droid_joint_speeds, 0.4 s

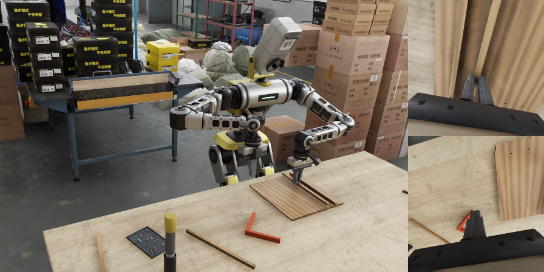R joints 83 68 -83 125 81 -87 57, 382 -261 152, 15 0 -99, 0 100 0, 0. L joints 67 20 -88 106 68 -90 85, 354 21 35, -1 0 -100, 0 -100 0, 10. Torso joints 371. Base. Camera 1479 -1127 897, -80 46 -39, 48 88 5

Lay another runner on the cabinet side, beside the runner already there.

[0.00, 0.00, 0.00, 0.00, 0.00, 0.00, 0.00, 1.00, -0.01, -0.01, -0.01, -0.03, -0.01, 0.01, -0.01, 1.00, 0.000, 0.000, 0.000, 0.000]
